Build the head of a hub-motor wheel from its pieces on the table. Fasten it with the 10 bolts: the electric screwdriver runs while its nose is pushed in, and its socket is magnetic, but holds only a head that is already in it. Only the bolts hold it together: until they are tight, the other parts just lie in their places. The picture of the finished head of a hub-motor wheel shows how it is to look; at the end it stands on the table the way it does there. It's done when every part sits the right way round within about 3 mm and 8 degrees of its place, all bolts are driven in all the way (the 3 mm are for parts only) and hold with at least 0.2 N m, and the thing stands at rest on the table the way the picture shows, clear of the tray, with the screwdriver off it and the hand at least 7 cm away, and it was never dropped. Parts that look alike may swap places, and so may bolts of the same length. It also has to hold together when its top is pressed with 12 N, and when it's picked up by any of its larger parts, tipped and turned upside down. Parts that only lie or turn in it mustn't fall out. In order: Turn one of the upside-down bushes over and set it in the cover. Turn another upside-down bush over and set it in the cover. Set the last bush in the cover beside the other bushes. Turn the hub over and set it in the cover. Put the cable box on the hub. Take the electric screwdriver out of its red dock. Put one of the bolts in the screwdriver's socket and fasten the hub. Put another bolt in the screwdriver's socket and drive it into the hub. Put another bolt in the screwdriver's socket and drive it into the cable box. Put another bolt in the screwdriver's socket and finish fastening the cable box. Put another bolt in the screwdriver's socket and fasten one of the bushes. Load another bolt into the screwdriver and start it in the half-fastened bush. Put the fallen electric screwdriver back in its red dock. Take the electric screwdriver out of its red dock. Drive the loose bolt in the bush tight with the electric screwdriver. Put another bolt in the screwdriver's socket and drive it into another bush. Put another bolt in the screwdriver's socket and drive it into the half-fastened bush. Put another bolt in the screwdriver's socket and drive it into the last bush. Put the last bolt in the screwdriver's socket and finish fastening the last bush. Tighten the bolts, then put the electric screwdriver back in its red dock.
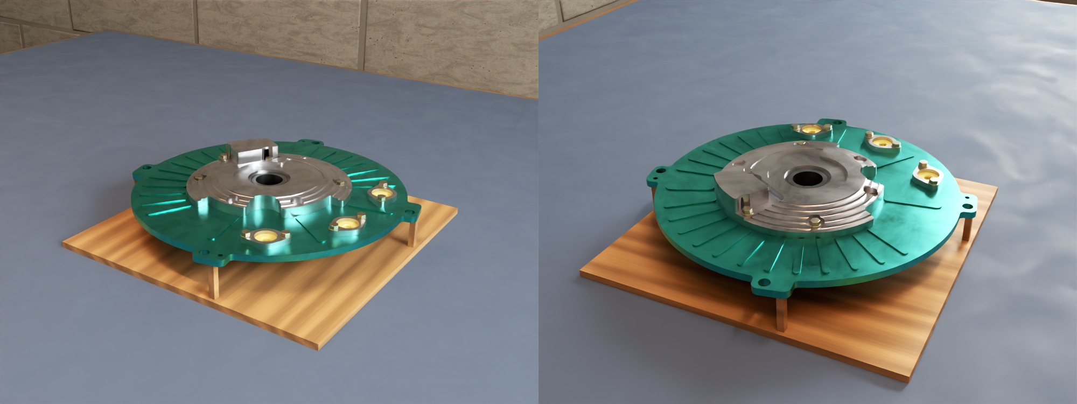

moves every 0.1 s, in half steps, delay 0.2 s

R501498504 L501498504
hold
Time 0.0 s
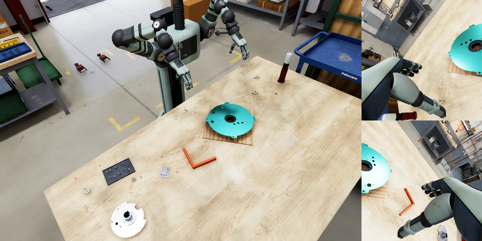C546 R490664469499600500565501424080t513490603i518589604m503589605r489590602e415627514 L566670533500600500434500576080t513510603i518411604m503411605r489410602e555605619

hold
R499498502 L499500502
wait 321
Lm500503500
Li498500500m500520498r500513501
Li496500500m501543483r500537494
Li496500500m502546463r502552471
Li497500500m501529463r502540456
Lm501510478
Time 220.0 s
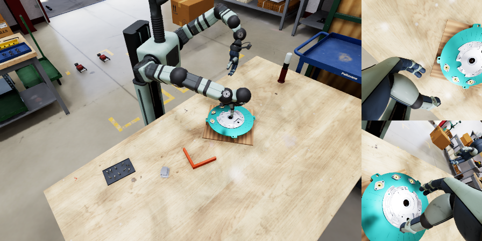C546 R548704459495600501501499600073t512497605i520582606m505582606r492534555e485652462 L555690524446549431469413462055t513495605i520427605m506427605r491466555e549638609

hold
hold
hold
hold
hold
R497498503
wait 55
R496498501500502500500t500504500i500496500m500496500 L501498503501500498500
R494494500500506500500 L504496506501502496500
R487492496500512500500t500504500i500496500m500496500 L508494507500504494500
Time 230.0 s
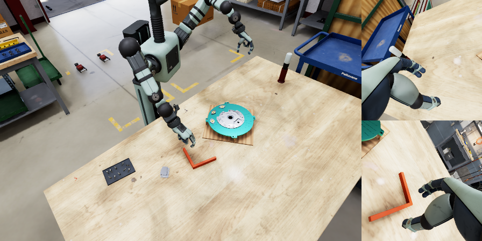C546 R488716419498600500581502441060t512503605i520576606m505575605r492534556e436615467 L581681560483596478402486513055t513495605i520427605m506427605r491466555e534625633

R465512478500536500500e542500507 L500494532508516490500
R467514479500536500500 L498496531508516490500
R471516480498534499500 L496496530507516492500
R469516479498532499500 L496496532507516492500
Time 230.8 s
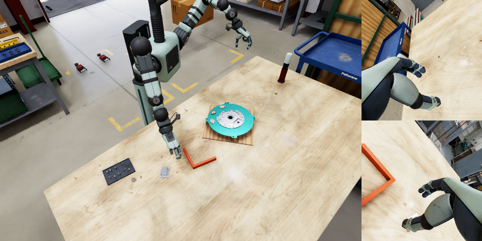C546 R475722409499600500540501408060t512503605i520576606m505575605r492534556e448616468 L581679574494600493406497535055t513495605i520427605m506427605r491466555e530629645

R467520479500534500500 L494496525506510496500
R469526479500532500500 L494496517505506497500
R469530479500532500500 L497498510503504499500
R472530482500528500500 L498498506503502499500
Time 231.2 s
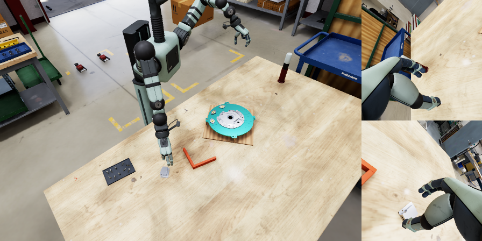C546 R467728403500600500511500401060t512503605i520576606m505575605r492534556e452621463 L580679581499600499410500544055t513495605i520427605m506427605r491466555e527632651

R477528488500522500500
R484520493498514499500 L497498501500500500500
R490512497498508499500
R496506499 L497500501
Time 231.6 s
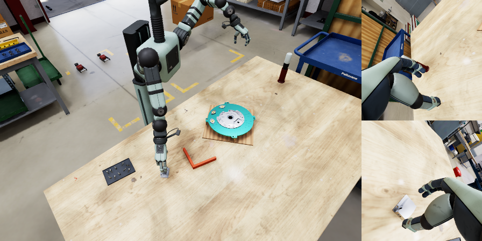C546 R461734399500600500492500400060t512503605i520576606m505575605r492534556e455626459 L580678582500600500411500546055t513495605i520427605m506427605r491466555e527632651

hold
hold
hold
hold
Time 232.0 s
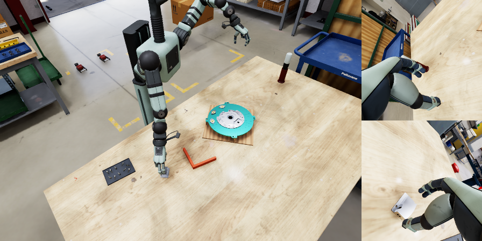C546 R461736399500600500490500401060t512503605i520576606m505575605r492534556e455627458 L580678582499600500411500546055t513495605i520427605m506427605r491466555e527632651

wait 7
R499502502
R500508500502500501500
R501514498
R501520498
R501524498
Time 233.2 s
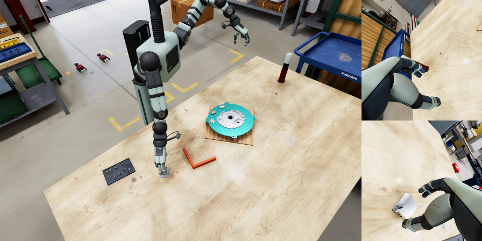C546 R461738399500600501490500401060t512503605i520576606m505575605r492534556e456628458 L580678582499600500411500546055t513495605i520427605m506427605r491466555e527632651

R500524500
R500520500
R500516500
R499512502
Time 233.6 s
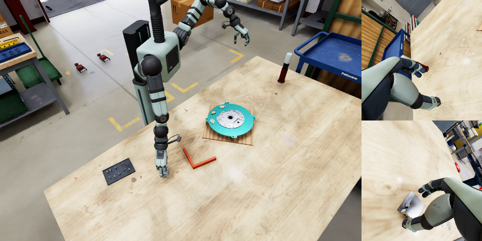C546 R461742398500600501490501401060t512503605i520576606m505575605r492534556e457632455 L580678582499600500411500546055t513495605i520427605m506427605r491466555e527632651

R499508502
R499504502
R497500501
hold
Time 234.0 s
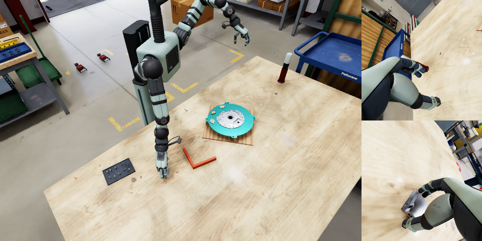C546 R462745398500600500490500401060t512503605i520576606m505575605r492534556e457634454 L580678582499600500411500546055t513495605i520427605m506427605r491466555e527632651

Rt500503500i500499500m500497500
Rt500505500i500497500m500495500
Rm500495500
Rt500504500i500497500m500495500
Rt500504500i500497500m500495500
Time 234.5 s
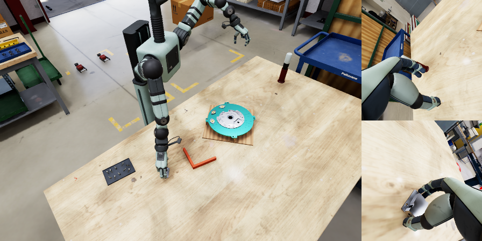C546 R461745398500600500490500401054t513506605i520574606m505572606r492534556e457634454 L580678582499600500411500546055t513495605i520427605m506427605r491466555e527632651

Rt500504500i500497500m500495500
Rt500504500i500497500m500495500
Rt500504500i500496500m500497500
Rt500499500i500496500m500500499
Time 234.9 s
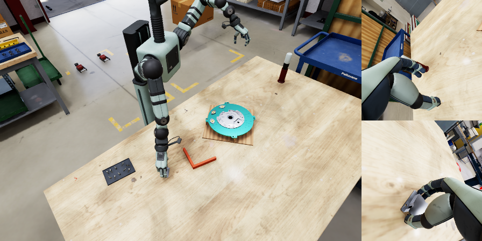C546 R461745398500600500490500401046t513510605i520571606m505566606r492534556e457634454 L580678582499600500411500546055t513495605i520427605m506427605r491466555e527632651

Ri500496500
Ri500495500
Ri500495500
Rt500503500i500499499
R499498502t501511499i500497499m500496500r500500498
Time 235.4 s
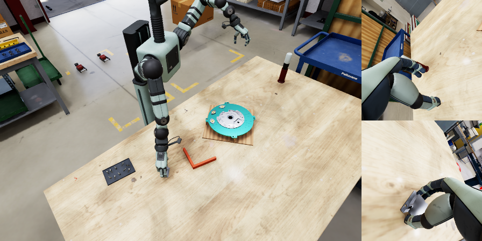C546 R461745398500600500490500401044t513509605i520566606m505566605r492534556e457634454 L580678582499600500411500546055t513495605i520427605m506427605r491466555e527632651

R499494502t501518498i499494499m500493499
R501486504t501518497i499491498m500492498r500500497
R504476506500496500500t501518497i499489498m500491498
R511466506500494500500r500500498
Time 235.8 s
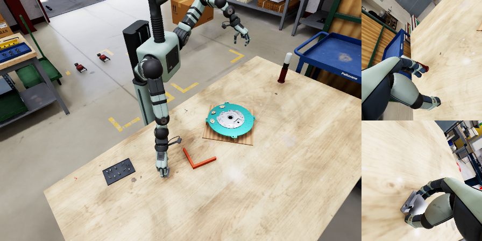C546 R461745398500600501490501401041t513511604i520565605m505565605r492534554e457634454 L580678582499600500411500546055t513495605i520427605m506427605r491466555e527632651

R522456505500488500500r500500498
R532452506500482500500r500500498
R546452507500476500500r500500498
R556458510500472500500r500500498
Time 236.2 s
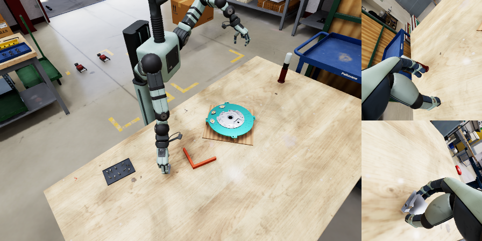C546 R464738399500600501495501400040t513512604i520565605m506565605r492534552e457629458 L580678582499600500411500546055t513495605i520427605m506427605r491466555e527632651

R561466514501468498500i499490499r500500498
R560474517501464498500r500501498
R557476519500464500500
R558478523500466500500
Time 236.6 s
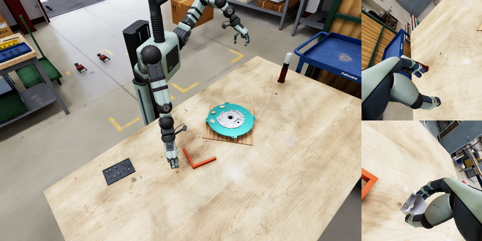C546 R476729401500600501516501401040t513512604i520565605m506565605r492534549e457623463 L580678582499600500411500546055t513495605i520427605m506427605r491466555e527632651

R557480525501466498500r500501499
R557482525501464498500
R553484524500464500500
R551488525500466500500r499501499
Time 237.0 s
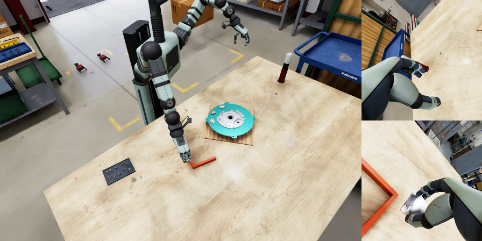C546 R489725406500600501542501409040t513512604i520564605m506565605r492535548e457620466 L580678582499600500411499546055t513495605i520427605m506427605r491466555e527632651

R552488527501466498500
R554486528501464498500t502518497
R553486530498464499500
R549488531500466500500
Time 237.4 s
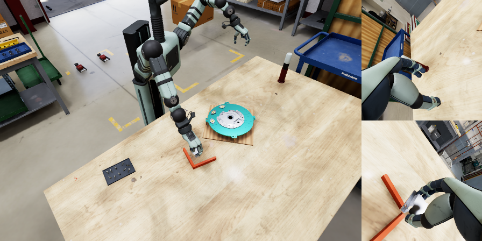C546 R501722411500600501564501424040t513512604i520564605m506565605r491536547e458620467 L580678582499600500411500546055t513495605i520427605m506427605r491466555e527632651

R550490533501466498500
R551492536501464498500
R550494535500464500500t501518497
R546494532500464500500
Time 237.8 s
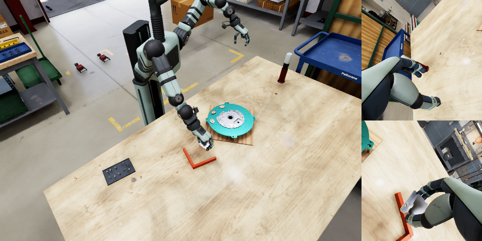C546 R513719418500600500583501444040t513512605i520564605m506565605r491536546e460620468 L580678582499600500411500546055t513495605i520427605m506427605r491466555e527632651

R544494531501464498500
R543496531501466498500
R544496533500466500500
R545496536498464499500
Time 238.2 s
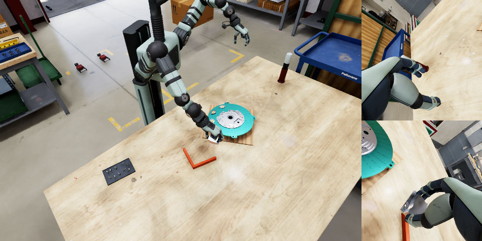C546 R524718425500600501595501469040t513512605i520564605m506565605r491536546e464622467 L580678582499600500411500546055t513495605i520427605m506427605r491466555e527632651

R545498538501464498500
R542500539501466498500
R540500538500466500500
R540500538500466500500
